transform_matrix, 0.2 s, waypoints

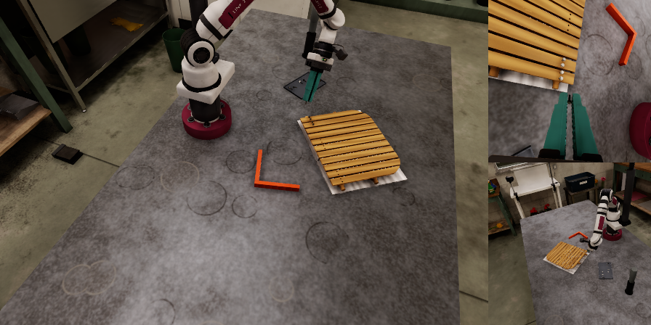R 308 158 87, -3 -58 -82, -70 -57 42, 6. Camera 403 -648 745, -23 56 -79, 93 38 0
matrix: 0.712 -0.702 -0.027 0.308 -0.585 -0.572 -0.575 0.158 0.388 0.425 -0.818 0.087; gripper: 0.006

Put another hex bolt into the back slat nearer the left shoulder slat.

matrix: 0.609 -0.721 -0.331 0.341 -0.788 -0.596 -0.153 0.096 -0.088 0.354 -0.931 0.092; gripper: 0.005
